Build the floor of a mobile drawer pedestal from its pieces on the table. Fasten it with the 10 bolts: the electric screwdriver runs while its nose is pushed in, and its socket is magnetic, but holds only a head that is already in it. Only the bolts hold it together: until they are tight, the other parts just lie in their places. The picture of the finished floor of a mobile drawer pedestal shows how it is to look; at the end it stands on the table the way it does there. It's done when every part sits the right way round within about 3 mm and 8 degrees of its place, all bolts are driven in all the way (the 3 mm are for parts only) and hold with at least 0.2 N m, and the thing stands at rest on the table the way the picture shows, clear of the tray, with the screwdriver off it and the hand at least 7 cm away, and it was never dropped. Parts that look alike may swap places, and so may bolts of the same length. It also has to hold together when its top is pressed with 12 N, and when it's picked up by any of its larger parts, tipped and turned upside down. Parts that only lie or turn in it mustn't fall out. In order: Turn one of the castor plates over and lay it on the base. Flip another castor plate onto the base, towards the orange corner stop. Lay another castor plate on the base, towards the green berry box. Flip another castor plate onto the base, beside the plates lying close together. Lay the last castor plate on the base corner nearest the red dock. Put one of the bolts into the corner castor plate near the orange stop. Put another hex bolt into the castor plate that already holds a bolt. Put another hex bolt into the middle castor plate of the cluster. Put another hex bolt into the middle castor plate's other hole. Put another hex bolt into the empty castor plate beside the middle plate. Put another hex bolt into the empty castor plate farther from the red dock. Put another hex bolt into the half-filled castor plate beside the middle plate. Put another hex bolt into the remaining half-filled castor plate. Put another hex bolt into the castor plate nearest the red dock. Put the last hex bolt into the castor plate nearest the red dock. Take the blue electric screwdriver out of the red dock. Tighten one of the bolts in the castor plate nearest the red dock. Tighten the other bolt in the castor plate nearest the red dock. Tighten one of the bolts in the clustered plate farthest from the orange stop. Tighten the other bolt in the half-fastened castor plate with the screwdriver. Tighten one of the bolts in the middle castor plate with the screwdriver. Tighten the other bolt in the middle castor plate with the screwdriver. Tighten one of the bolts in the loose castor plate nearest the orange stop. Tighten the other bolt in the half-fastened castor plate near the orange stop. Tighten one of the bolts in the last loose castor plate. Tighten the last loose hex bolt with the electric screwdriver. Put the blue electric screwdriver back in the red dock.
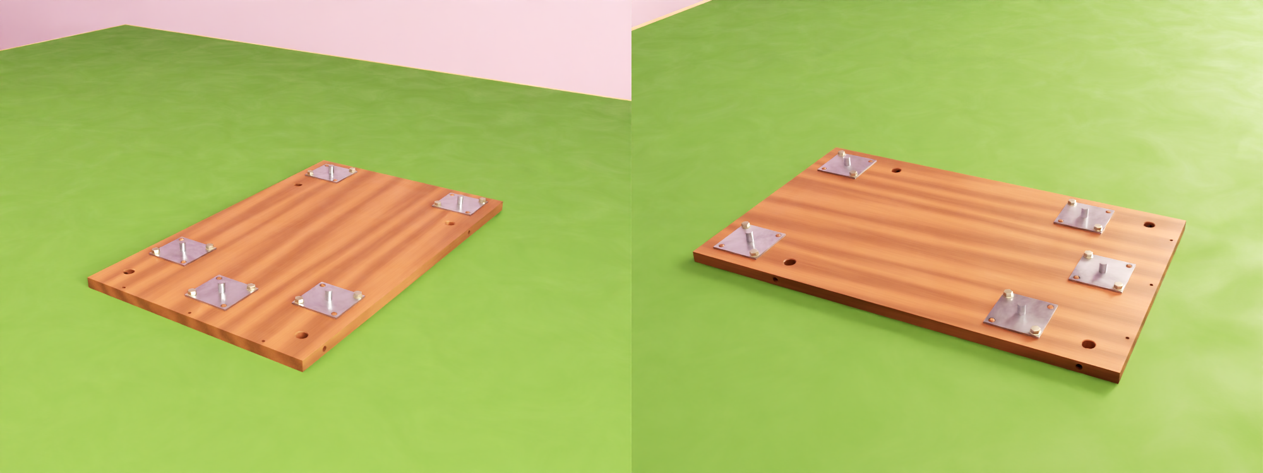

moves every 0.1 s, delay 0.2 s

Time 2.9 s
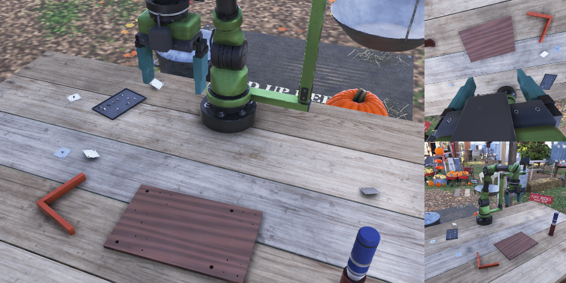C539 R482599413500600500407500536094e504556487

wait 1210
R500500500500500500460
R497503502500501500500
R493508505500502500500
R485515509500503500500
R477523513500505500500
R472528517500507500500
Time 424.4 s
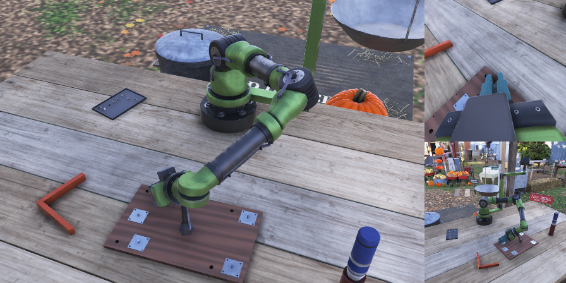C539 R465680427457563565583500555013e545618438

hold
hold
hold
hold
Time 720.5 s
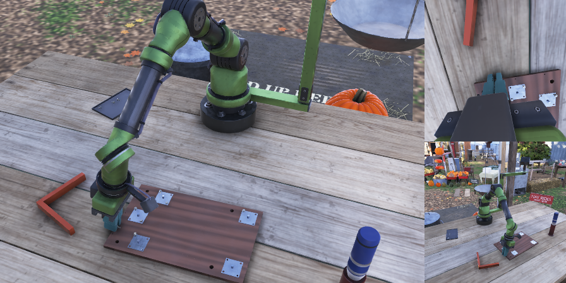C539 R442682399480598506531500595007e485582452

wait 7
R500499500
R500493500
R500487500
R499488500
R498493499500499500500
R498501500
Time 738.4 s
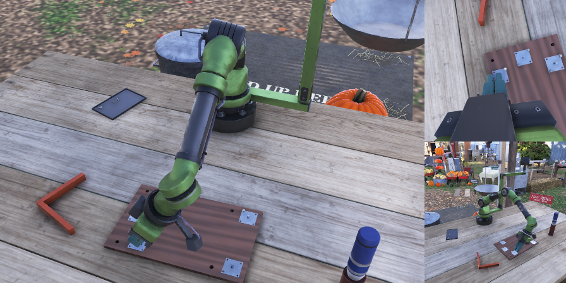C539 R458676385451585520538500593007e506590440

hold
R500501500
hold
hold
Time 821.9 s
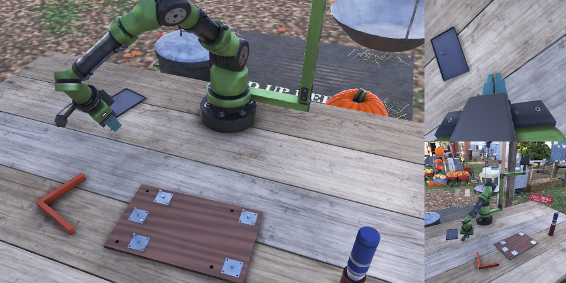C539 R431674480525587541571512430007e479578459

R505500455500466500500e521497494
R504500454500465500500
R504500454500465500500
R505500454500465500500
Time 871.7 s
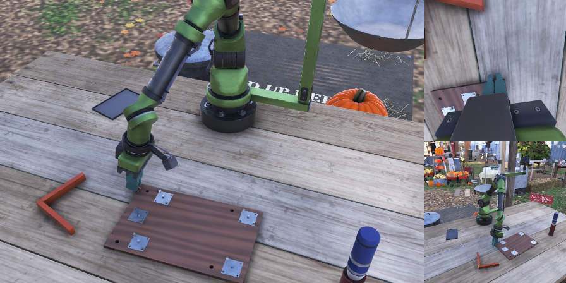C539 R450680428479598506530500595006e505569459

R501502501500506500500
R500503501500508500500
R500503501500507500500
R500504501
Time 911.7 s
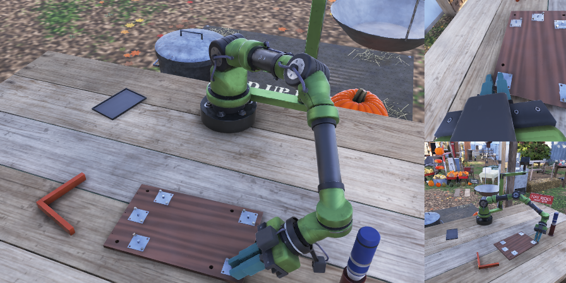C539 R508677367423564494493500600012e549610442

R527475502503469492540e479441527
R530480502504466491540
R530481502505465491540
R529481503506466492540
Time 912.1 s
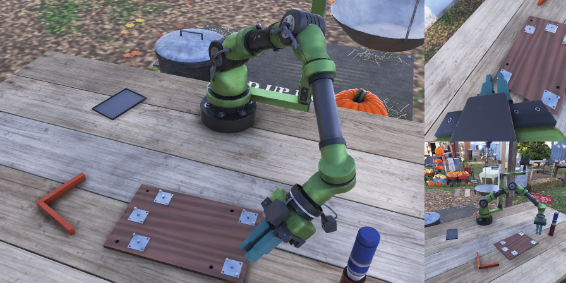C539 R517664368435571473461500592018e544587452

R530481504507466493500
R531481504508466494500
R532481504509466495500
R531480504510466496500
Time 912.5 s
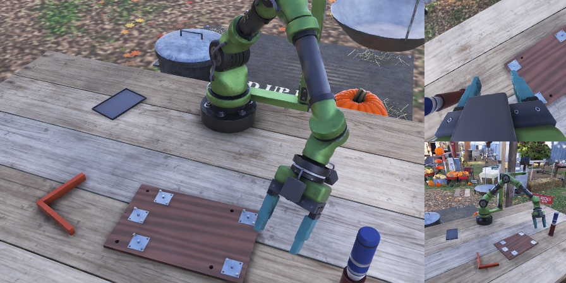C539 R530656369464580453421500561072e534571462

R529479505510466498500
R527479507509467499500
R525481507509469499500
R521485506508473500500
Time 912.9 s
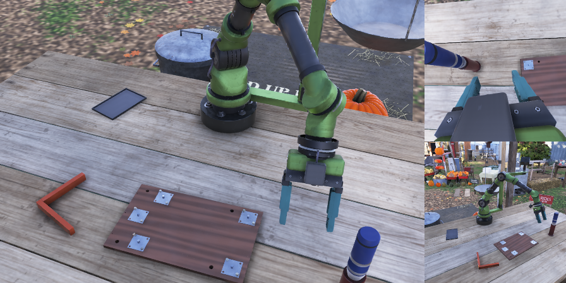C539 R543647371492588453401500515072e522566465

R517489505506479501500
R512493504504486501500
R507496501502492501500
R504498494
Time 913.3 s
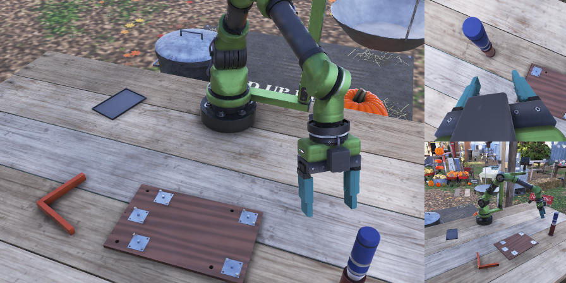C539 R552640374509593463403500476072e517566464

R504500487501499500500
R507501477
R509501471
R509501470
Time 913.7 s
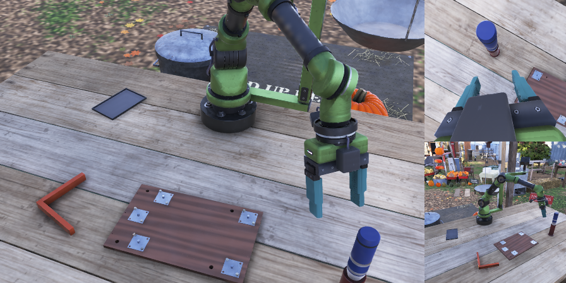C539 R554639372511594466405500469072e518568461

R508501475499500500500
R506501483
R504500490
R502499495
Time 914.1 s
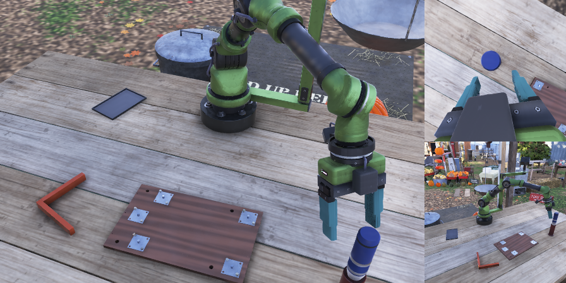C539 R558639360511594467405500469072e522578451

R500500498
hold
hold
hold
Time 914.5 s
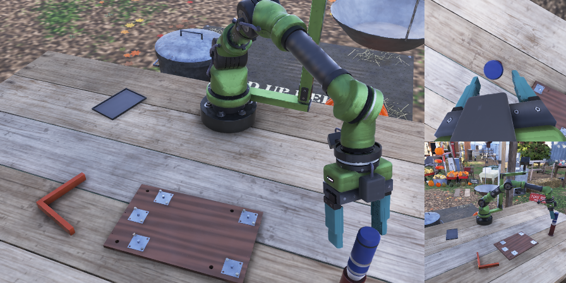C539 R559640358511593466405500469072e523580448

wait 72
R501500498
R502500494
R503500489
R504500483
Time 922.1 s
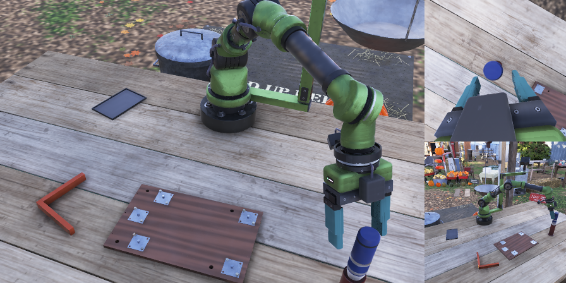C539 R559639357511593466405500469072e523581448

R504500482
R503501487
R502501493
hold
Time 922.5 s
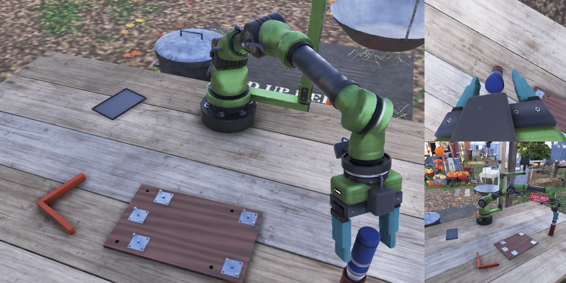C539 R561639351511594466405500469072e526589443

hold
R500500500500500500460
R500500500500500500460
R500500500500500500460
hold
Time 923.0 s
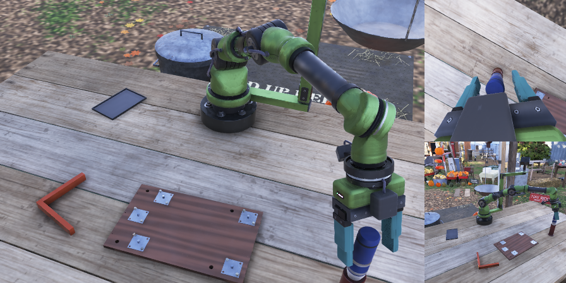C539 R561640350511593466405500469072e528592441

R500500500500500500460
R500500500500500500460
R499500500500500500466
hold
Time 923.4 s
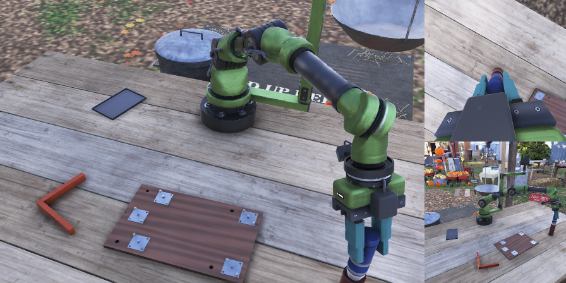C539 R561640350511593466405500469035e528592441

hold
hold
hold
hold
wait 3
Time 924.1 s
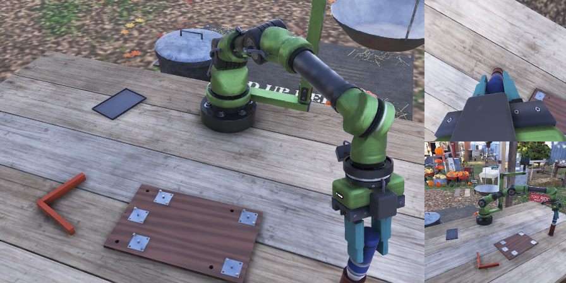C539 R561640350512593466405501469034e527592441

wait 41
R500498500
R500493500499500501500
R499483501498500500500
R499471502497500499500
R498466504497500499500
R498465505496500499500
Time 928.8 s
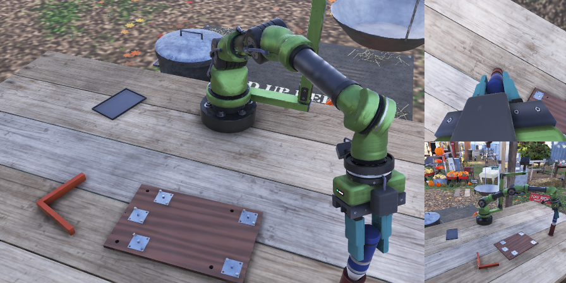C539 R561637350511593465405500469034e527591442

R498466506496500499500
R498465507496500499500
R497466508497500499500
R495468509497500498500
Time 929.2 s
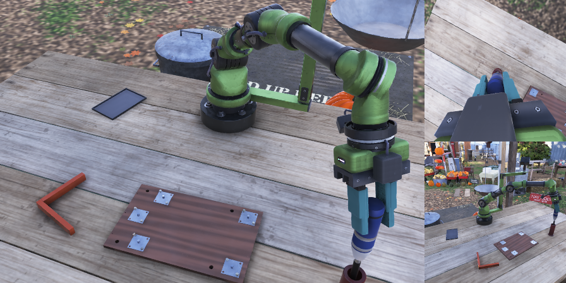C539 R560623352513591460405500469034e526585446

R485475511497500499500
R471485513
R461497513500501500500
R459508513502503500500
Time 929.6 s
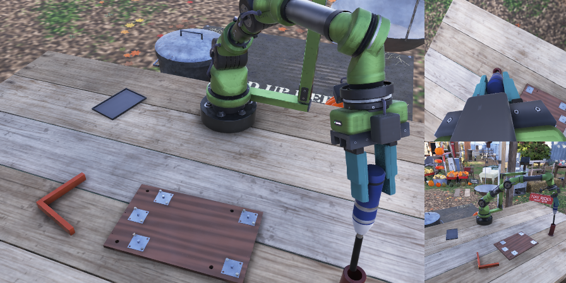C539 R557610355514589456405500469034e523577452

R460516512503504501500
R462521510504505501500
R463523508504506501500
R462525507504506501500
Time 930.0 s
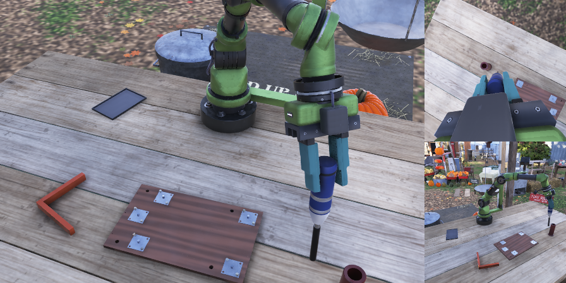C539 R540612361512589457404500472034e514568460

R462525506504506501500
R463524506504506501500
R469521505504505501500
R477520504503503501500
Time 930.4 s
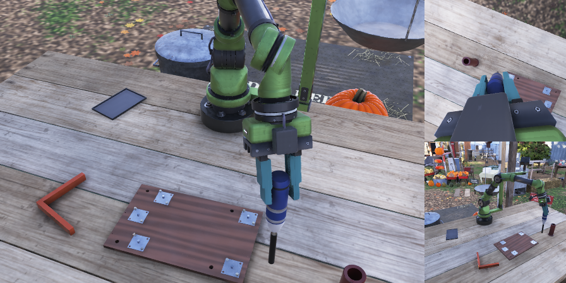C539 R524623364508592461402500481034e508567463

R487517503502502500500
R495512502
R500506501
hold
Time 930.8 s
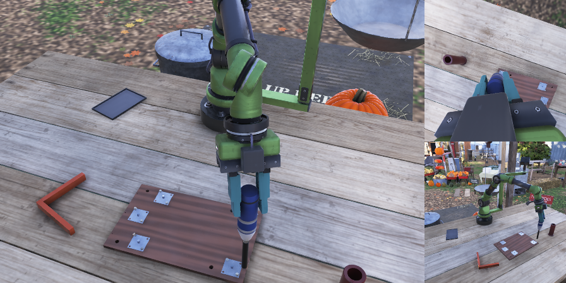C539 R514632365505594465401500486034e505567462

R500500500
hold
hold
hold
hold
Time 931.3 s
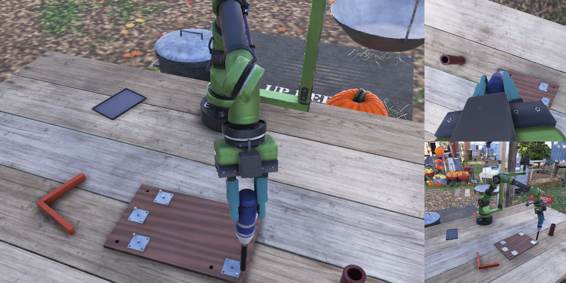C539 R514634366505594465401500486034e505567462

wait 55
R499499500500501500500
R494502499500503500500
R490505498500506500500
R492506498500507500500
R498504499499507500500
R499502499500507500500
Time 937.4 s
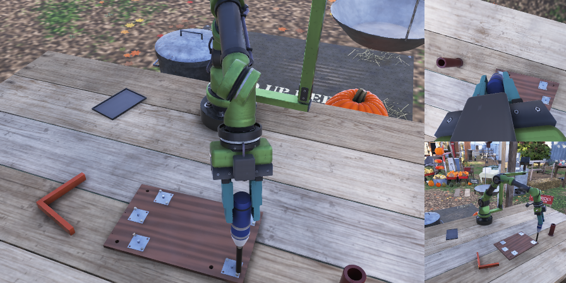C539 R511636365503594465400500492034e505568461

R499502500500506500500
R499505500500504500500
R500508500
R500508500
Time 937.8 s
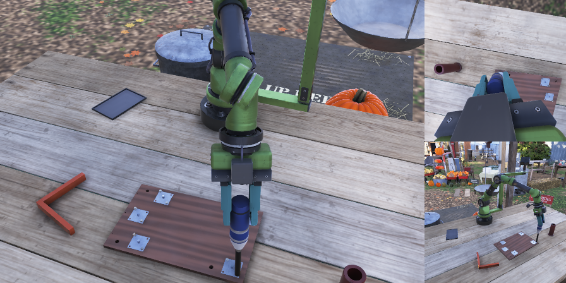C539 R511637365500593464400500501034e506568461

R500506500
hold
R500505499
R500505499
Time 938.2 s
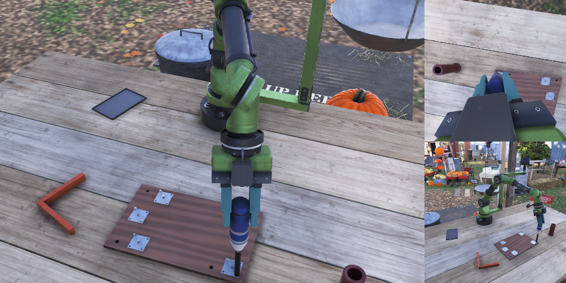C539 R511638365499594465400500502034e507568461

hold
R500505500
R500505500
hold
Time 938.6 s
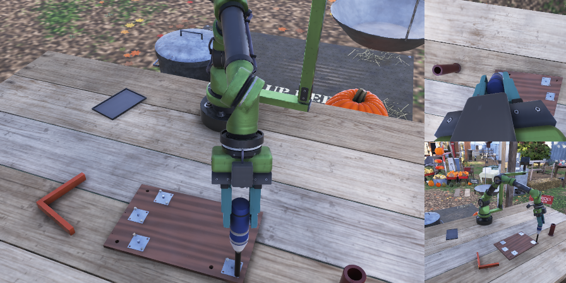C539 R511638364499594465400500502034e507568460

hold
hold
R500505499
R500505500
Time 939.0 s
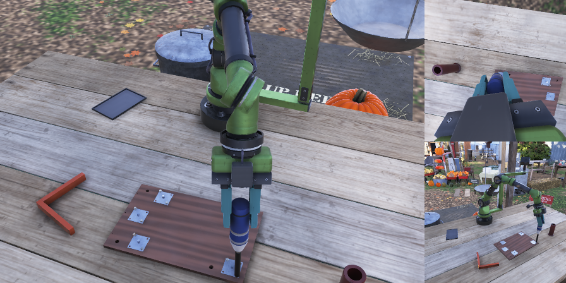C539 R511639365499594465400500502034e507568460

R500505500
hold
R499505499
hold
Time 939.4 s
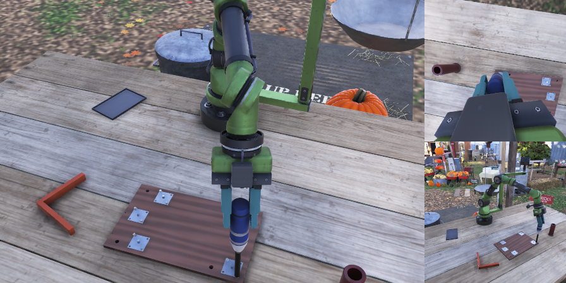C539 R511639365499594465400500502034e507568460

hold
R500505500
hold
R500505501
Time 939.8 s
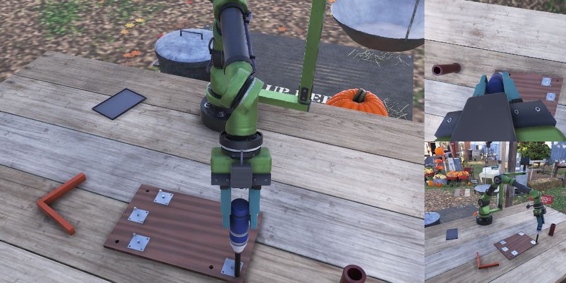C539 R511639364500594465400500502034e506568460

hold
hold
hold
R500505500
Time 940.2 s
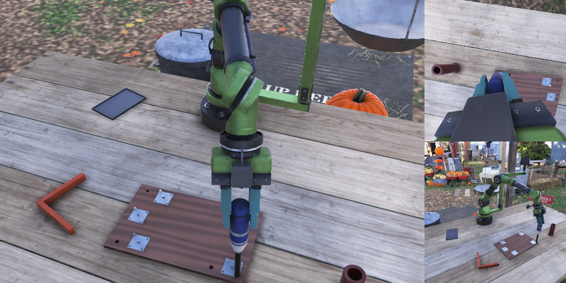C539 R511639365499593464400500502034e506568461

hold
hold
hold
R500504500500501500500
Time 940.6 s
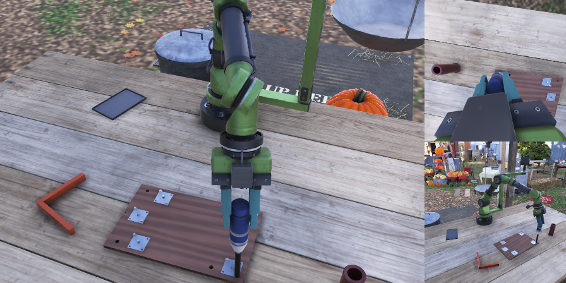C539 R511639365500593464400500502034e506568461

hold
hold
R499505500
hold
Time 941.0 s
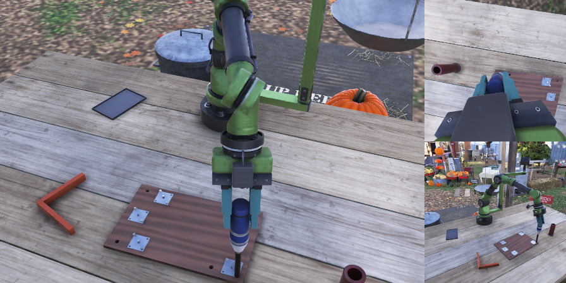C539 R511639365499593465400500502034e507568461

hold
hold
hold
hold
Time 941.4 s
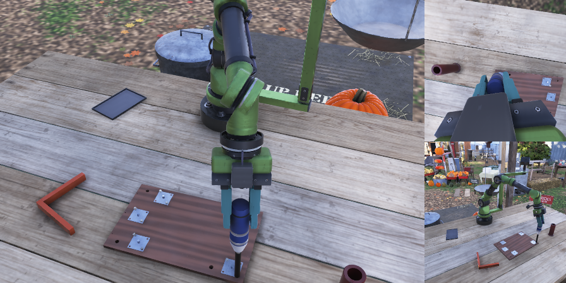C539 R511639365499593465400500502034e507568461

hold
hold
hold
hold
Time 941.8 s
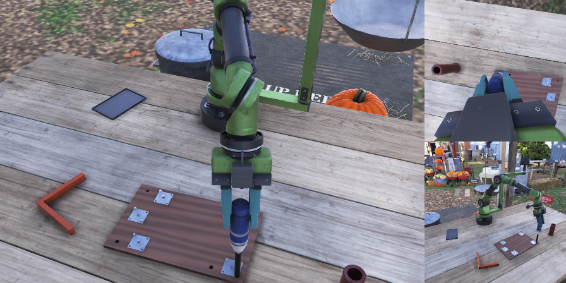C539 R511639365499593465400500502034e507568461

hold
hold
hold
hold
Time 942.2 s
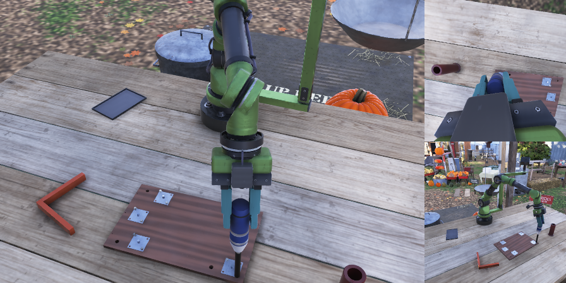C539 R511639365499593465400500502034e507568461

hold
hold
hold
hold
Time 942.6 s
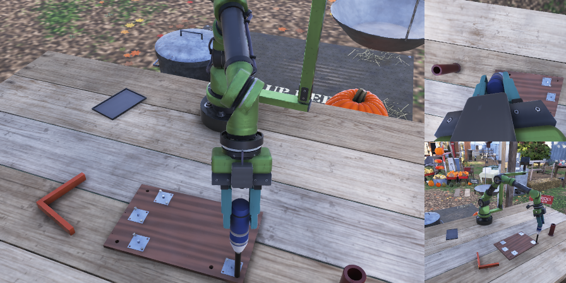C539 R511639365499593465400500502034e507568461

hold
hold
hold
hold
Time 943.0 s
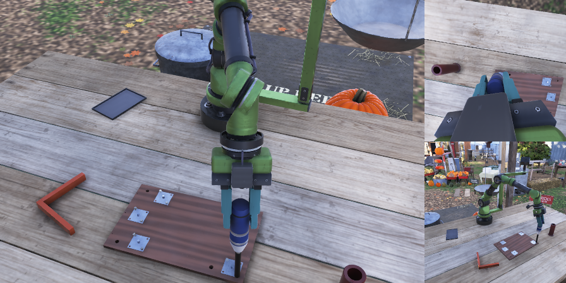C539 R511639365499593465400500502034e507568461

hold
hold
hold
hold
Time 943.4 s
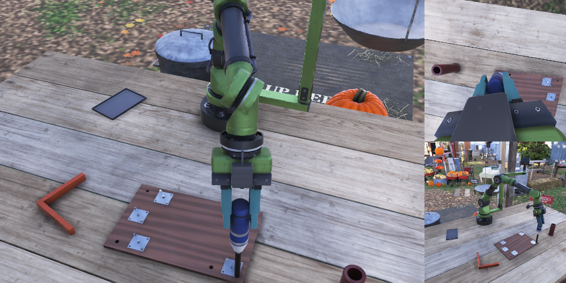C539 R511639365499593465400500502034e507568461

hold
hold
hold
hold
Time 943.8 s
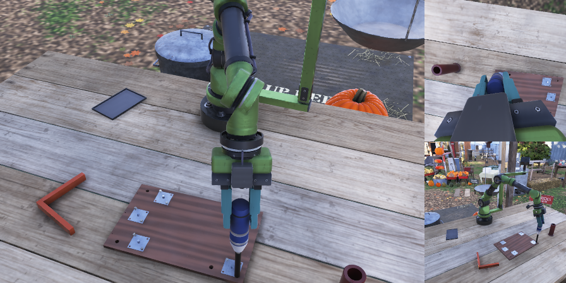C539 R511639365499593465400500502034e507568461

hold
hold
hold
hold
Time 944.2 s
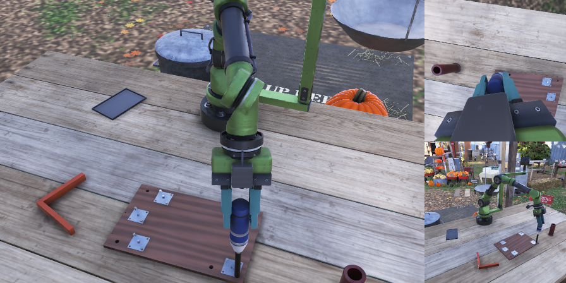C539 R511639365499593465400500502034e507568461

hold
hold
hold
hold
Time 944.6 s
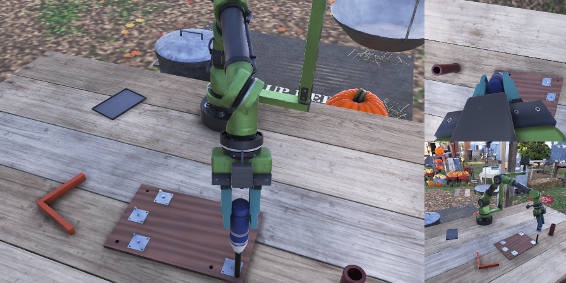C539 R511639365499593464400500502034e507568461

hold
hold
hold
hold
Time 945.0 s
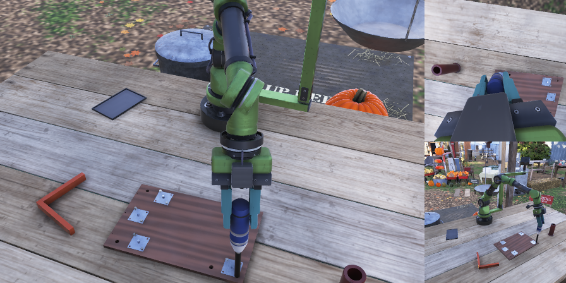C539 R511639365499593464400500502034e507568461

hold
hold
hold
hold
